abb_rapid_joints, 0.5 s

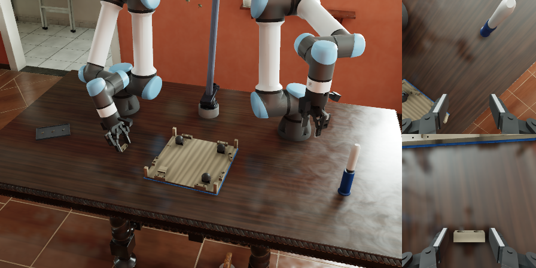R joints -16 -3 151 144 70 82, 384 -288 27, 5 34 -94, 99 -14 0, 62. L joints -26 -13 109 96 90 -76, 469 469 296, -1 0 -100, 77 64 -1, 63. Camera 1724 401 1075, -80 -20 -56, -25 97 1
T_ROB_R: MoveAbsJ [-15.8,-3.3,150.6,144.4,70.2,82.0], vmax, fine, tool0;
T_ROB_R: g_MoveTo 61.9;
T_ROB_L: MoveAbsJ [-25.8,-13.4,109.3,95.8,90.1,-76.0], vmax, fine, tool0;
T_ROB_L: g_MoveTo 62.7;

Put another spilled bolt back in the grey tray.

T_ROB_R: MoveAbsJ [-11.9,-11.2,147.3,134.8,72.6,85.8], vmax, fine, tool0;
